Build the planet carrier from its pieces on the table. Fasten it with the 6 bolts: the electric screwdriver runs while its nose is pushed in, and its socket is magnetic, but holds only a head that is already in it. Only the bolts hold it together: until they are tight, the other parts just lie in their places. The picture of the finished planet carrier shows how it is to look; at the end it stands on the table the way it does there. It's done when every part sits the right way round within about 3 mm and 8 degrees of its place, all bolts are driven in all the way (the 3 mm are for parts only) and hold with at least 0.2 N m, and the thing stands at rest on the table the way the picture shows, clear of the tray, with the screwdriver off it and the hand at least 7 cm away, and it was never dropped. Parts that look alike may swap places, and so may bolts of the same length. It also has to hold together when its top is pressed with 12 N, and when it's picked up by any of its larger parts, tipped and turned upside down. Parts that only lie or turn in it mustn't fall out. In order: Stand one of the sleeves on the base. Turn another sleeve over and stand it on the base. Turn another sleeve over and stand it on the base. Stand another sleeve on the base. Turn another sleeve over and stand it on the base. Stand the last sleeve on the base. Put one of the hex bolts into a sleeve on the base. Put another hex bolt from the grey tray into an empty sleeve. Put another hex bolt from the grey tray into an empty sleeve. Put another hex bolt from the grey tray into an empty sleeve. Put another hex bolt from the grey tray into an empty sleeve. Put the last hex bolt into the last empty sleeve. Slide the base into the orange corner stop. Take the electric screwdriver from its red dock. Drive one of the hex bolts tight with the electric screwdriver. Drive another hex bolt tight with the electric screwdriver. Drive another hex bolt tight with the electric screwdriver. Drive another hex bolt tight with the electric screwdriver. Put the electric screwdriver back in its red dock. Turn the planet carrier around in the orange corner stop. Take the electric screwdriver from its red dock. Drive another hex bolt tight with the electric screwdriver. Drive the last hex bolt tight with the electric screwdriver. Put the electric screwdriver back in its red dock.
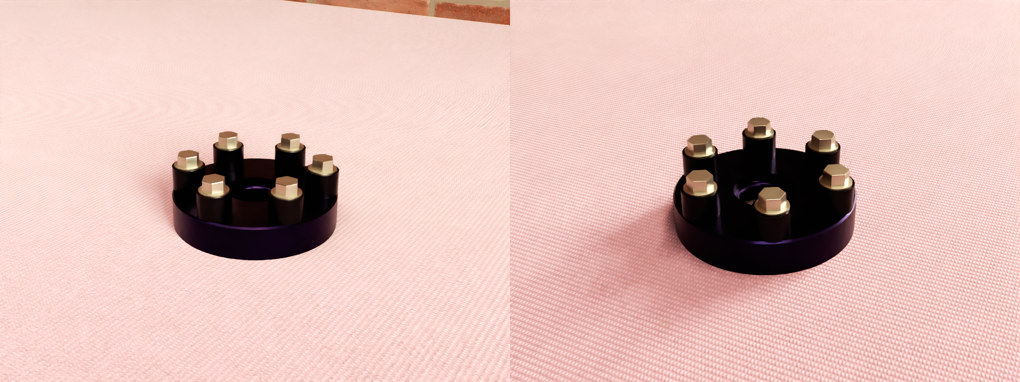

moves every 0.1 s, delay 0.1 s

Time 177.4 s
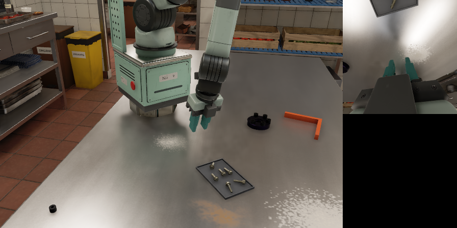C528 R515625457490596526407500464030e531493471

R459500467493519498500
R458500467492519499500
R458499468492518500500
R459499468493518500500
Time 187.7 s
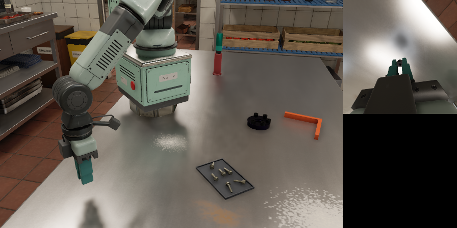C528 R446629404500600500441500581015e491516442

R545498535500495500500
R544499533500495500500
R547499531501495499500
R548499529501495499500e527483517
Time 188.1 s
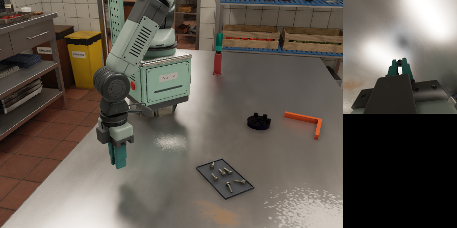C528 R468628420500600500434500575015e504503451

R548498526500495500500
R551499524500495500500
R552499523501495500500
R553499523501495500500
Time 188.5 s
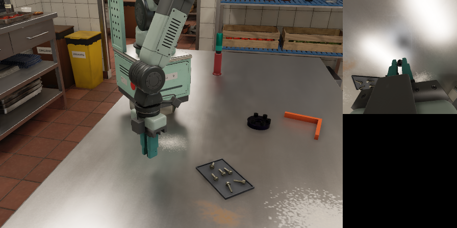C528 R489628430500600500429500570015e516497458

R552498522500495500500
R551498522500495500500
R553497523500494499500
R552497523500494499500
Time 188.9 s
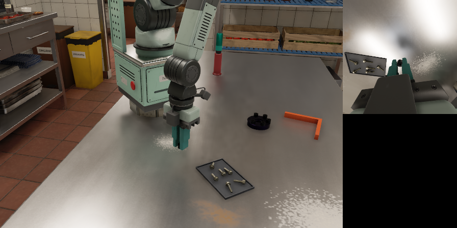C528 R508627438500600500425500566015e525494466

R552498524500495500500
R551498524500495500500
R547498527500495500500
R543498532500495500500
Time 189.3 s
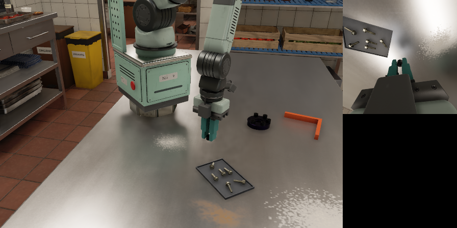C528 R529626449500600500420500559015e537492478

R538499538500495500500
R536499543501495499500
R535499545501496499500
R534499544500496500500
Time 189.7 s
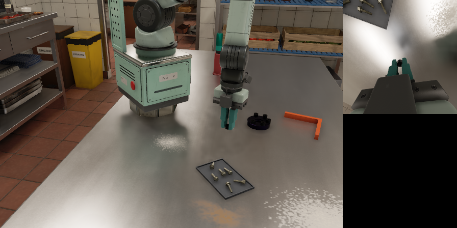C528 R545625465500600500416500554015e546490492

R534499545500495500500
R533499545500495500500
R533499545500495500500
R532499543500496500500
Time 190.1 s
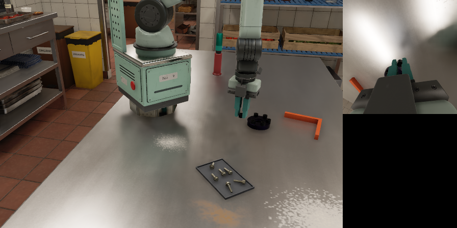C528 R561625487500600500412500547015e553490514

R528503538500496500500
R522510529
R514517519501498500500
R507520509
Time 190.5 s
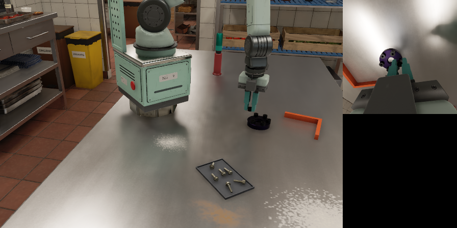C528 R571629499500600500410500543015e558494525

R502518502
R501512500
R500506500
hold
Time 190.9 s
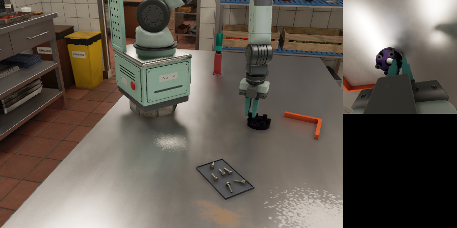C528 R571634500500600500410500543015e560497522

hold
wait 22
R500501500
R500503501
R499505501
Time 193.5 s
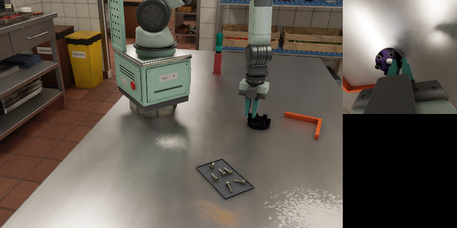C528 R571634500500600500410500543015e560498521

R500505500
R500503500
R500503500
R500503500
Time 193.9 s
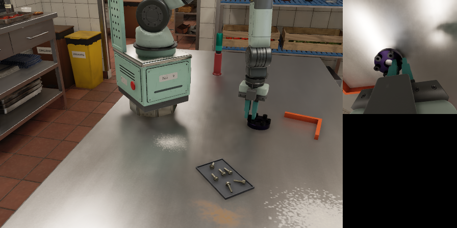C528 R571636500500600500410500543015e561499519

R500503500
R500500500
hold
hold
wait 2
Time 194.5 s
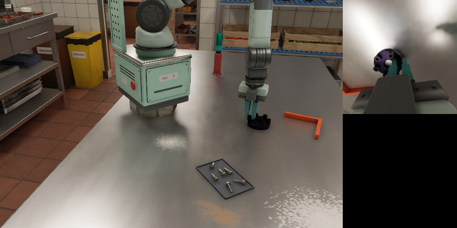C528 R571637500500600500410500543015e561499519

hold
R500500500500500500514
R500500500499500500509
hold
R500500501500500500500
hold
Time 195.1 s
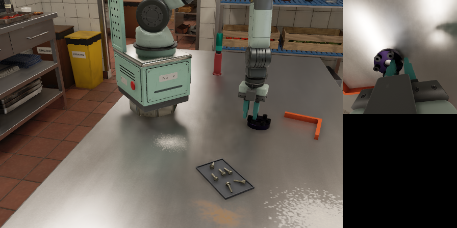C528 R571637500500600500410500543024e561499519

R500500500
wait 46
R500498500
R500493500
R500486500
R500476499
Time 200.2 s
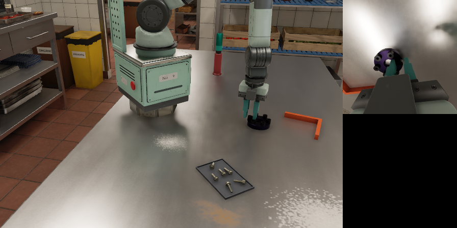C528 R571636500500600500410500543024e561498520

R499471497
R496478491500501500500
R492489483500503500497
R487493471499505501507
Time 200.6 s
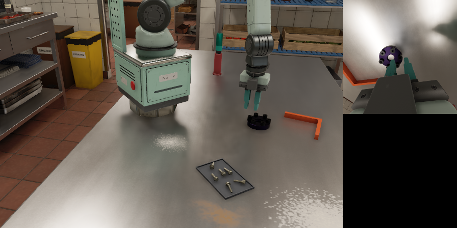C528 R570625499500600500410500544024e556491526

R482493461498506501500
R480492455499506501500
R478492450499507501500
R478492450499507501500
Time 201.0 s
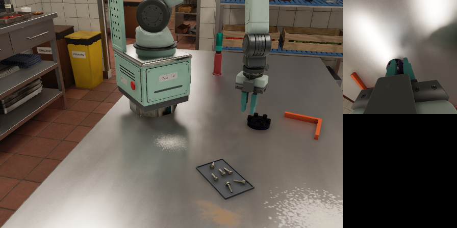C528 R562622481499600499414500552021e554490515

R478492452498507501500
R478493452498507501500
R479493451498507501500
R478493450499507501500
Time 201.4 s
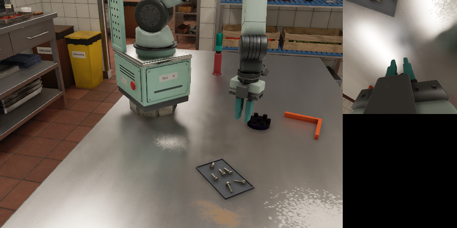C528 R554619463498600497419500559021e552490507

R479493451499507501500
R478492450499507501500
R477491450499507501500
R477492452499507501500
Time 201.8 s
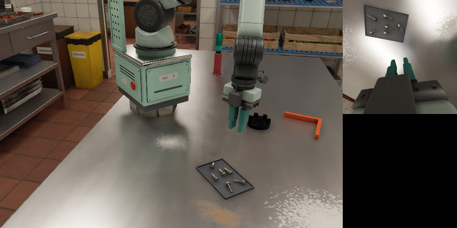C528 R545616442496600496426500567021e550494495

R479493454498507501500
R482494460498506501500
R486495468499505501500
R492496480
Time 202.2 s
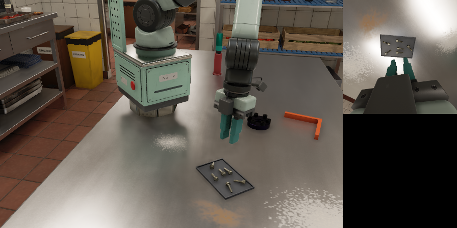C528 R536612421494600494434500575021e548500483

R497498490
R499500497
hold
hold
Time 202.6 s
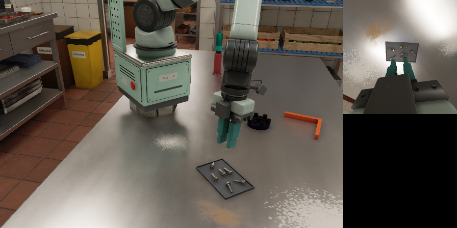C528 R534612417493600494435500576021e547500482

R500500500500501500500
hold
hold
hold
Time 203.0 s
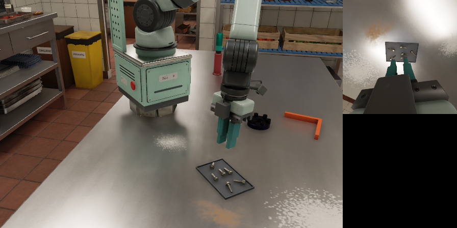C528 R534612417493600494435500576021e547500482

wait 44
R501500500500500500519
R501502502500501499500
R503506504500502499500
R506517509501507498500
R509528514503511497500
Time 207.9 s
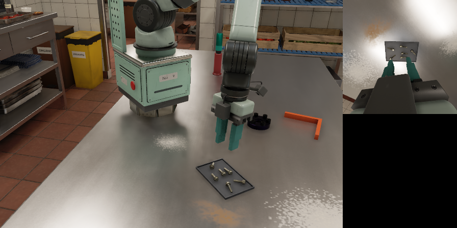C528 R535614418494600495437501578040e547501482

R509537516503513496500e508521492
R510543516503513496500
R507538512502509497500
R504530507501505498500
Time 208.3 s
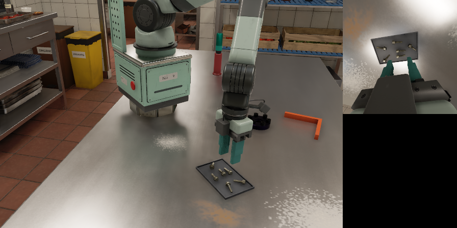C528 R539630425499600500452499588040e550509479

R502518502500502499500
R502510500
R501504499
hold
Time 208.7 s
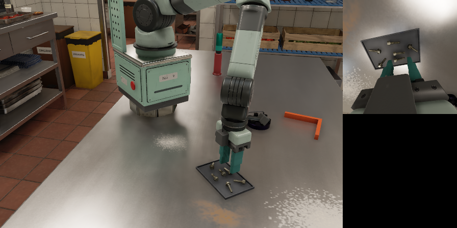C528 R540637425500600500455500589040e551515475

hold
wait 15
R500502501
R500505501
R500506500
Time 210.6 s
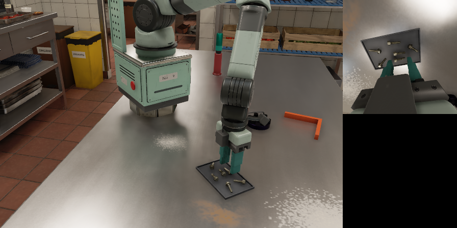C528 R540637426500600500455500589040e551515475

R500506500
R500506500
R500506500
R500504500
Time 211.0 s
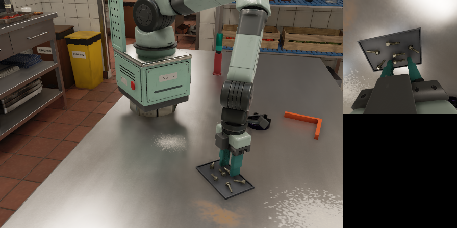C528 R540640426500600500455500589040e551517474

R500503500
R500503500
R500503500
R500503500
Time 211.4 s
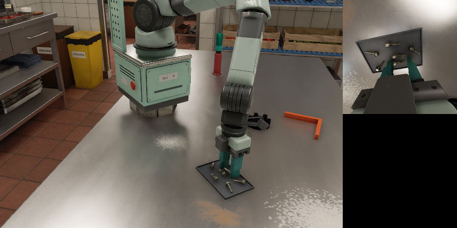C528 R540641426500600500455500589040e551517474

R500500500
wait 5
R500500500500500500460
hold
hold
hold
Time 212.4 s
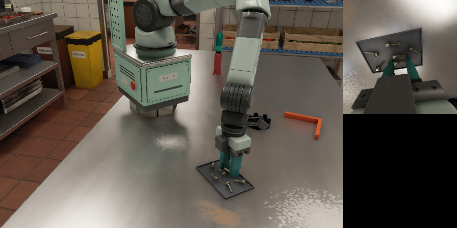C528 R540641426500600500455500589032e551517474

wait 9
R500498500
R500494500
R500488500
R500482500
